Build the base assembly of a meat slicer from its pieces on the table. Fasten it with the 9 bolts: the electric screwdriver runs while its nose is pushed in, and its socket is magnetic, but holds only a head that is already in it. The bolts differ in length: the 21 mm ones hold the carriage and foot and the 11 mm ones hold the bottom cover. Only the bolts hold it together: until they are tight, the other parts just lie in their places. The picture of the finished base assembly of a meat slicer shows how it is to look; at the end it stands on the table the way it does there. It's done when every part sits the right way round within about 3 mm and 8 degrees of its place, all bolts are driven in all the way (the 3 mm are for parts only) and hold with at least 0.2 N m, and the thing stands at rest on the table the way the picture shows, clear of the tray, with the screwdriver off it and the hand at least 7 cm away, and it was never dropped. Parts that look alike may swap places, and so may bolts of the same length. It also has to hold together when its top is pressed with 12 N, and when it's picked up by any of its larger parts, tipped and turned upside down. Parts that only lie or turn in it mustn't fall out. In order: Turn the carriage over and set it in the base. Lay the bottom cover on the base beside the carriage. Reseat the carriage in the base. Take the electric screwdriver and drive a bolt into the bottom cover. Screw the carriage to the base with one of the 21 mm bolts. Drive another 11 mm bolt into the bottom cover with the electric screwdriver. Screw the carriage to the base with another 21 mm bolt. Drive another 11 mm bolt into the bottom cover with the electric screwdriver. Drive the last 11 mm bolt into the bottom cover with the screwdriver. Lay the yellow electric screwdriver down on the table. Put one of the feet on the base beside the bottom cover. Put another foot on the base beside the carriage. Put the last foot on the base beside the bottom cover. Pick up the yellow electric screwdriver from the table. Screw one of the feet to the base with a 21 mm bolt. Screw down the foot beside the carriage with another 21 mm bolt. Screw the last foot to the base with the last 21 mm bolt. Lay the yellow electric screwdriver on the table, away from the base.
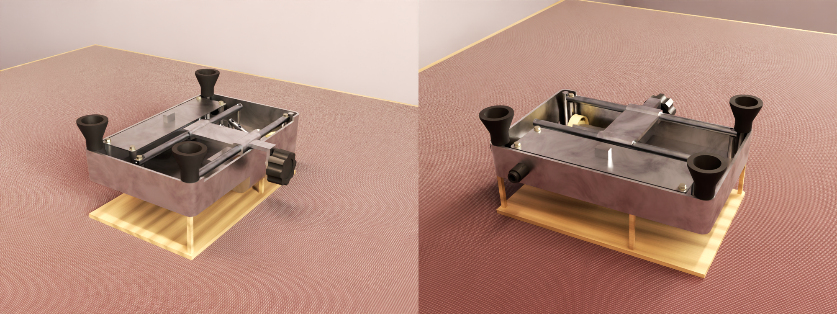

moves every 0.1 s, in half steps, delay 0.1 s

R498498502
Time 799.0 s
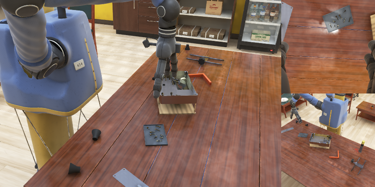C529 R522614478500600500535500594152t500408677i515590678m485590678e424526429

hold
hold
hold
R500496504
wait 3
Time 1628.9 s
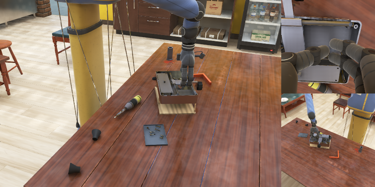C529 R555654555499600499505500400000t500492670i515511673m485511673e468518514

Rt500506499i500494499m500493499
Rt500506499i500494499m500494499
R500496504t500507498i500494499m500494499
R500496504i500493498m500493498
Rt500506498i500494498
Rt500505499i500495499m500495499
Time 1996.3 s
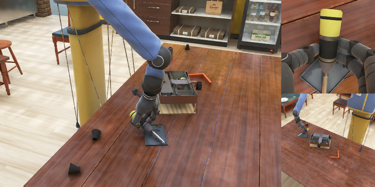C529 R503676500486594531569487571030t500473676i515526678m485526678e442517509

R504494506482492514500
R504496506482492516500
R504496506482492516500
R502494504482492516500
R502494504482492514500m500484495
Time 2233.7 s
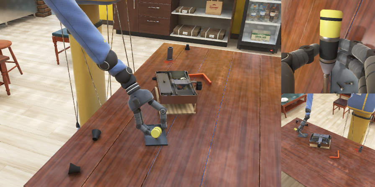C529 R517668478553571454419559499030t500474677i515527678m485527678e404515512

R458502516498530500500
R458502518498530500500
R460500516500528500500
R466500514500524500500
R474500508500516502500
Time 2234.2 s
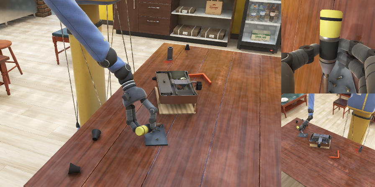C529 R505669482539571442422560521030t500474677i515527678m485527678e404516512

R488498506500508502500
hold
R500496504
hold
hold
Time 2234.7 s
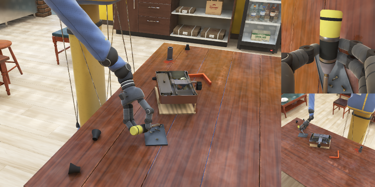C529 R502670483534572439424559527030t500474677i515527678m485527678e404517512

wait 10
R498498504
R500504506
R502508506
R502508506
R502508506
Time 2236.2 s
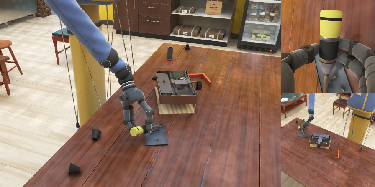C529 R502672483534572439424559527030t500474677i515527678m485527678e405518512

R500506506
R498502504e514506498
hold
R500494502
hold
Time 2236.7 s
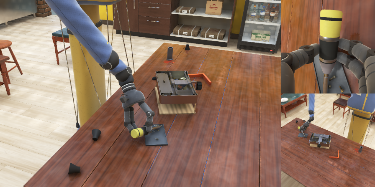C529 R503674484534572439424559527030t500474677i515527678m485527678e408519512

hold
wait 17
R500494504498502500500
R502496506496502500500
R502496508
R502496506
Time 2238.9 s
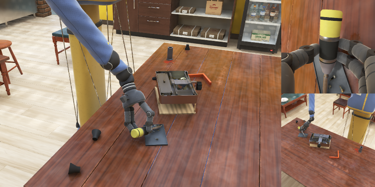C529 R503674484533571438424559527030t500474677i515527678m485527678e408520512

hold
R500496504
hold
hold
hold
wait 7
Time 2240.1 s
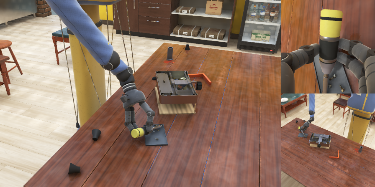C529 R503675484533571438424559527030t500474677i515527678m485527678e409520512

Rm500484496
hold
hold
hold
hold
Rm500484495
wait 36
R500496504502502502500
R500502502510504506500
R500506500518506508500
R498506498522506510500
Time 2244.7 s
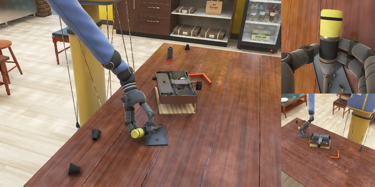C529 R503675484531573440423557530030t500474677i515527678m485527678e409520512

R498504498522508510500
R500498502518508514500
R504494502514506518500
R504492502512506518500
R506492502512506518500
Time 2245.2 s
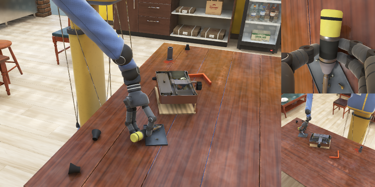C529 R503677483520585452420543543031t500474677i515527678m485527678e411518511

R504494502514508518500
R504494502514508518500
R504494504512506518500
R504492504512506518500
R504492502512508518500
